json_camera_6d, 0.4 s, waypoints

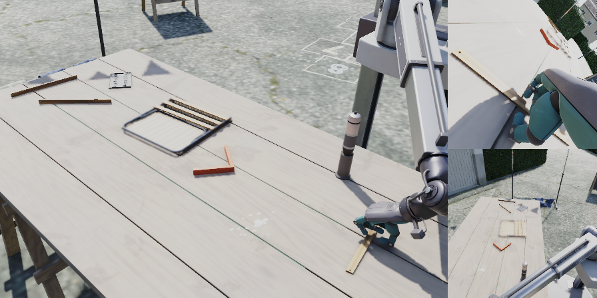R 397 239 1167, -1 79 61, -82 -36 45, 14, tips 17 24 104, 17 71 105, 7 36 86, -9 31 78, -18 32 70. Base. Camera 853, 1 -83 -56
{"arm": {"position": [0.397, 0.239, 1.167], "rotation": [-0.572, 0.499, -0.652, -0.820, -0.358, 0.445], "gripper": 0.014, "thumb": [0.017, 0.024, 0.104], "index": [0.017, 0.071, 0.105], "middle": [0.007, 0.036, 0.086], "ring": [-0.009, 0.031, 0.078], "little": [-0.018, 0.032, 0.070]}, "base": [0.000, 0.000, 0.000]}

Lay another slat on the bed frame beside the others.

{"arm": {"position": [0.390, 0.237, 1.172], "rotation": [-0.572, 0.499, -0.652, -0.820, -0.358, 0.446], "gripper": 0.007, "thumb": [0.018, 0.028, 0.103], "index": [0.018, 0.067, 0.105], "middle": [0.007, 0.035, 0.084], "ring": [-0.009, 0.031, 0.076], "little": [-0.017, 0.032, 0.068]}, "base": [0.000, 0.000, 0.000]}
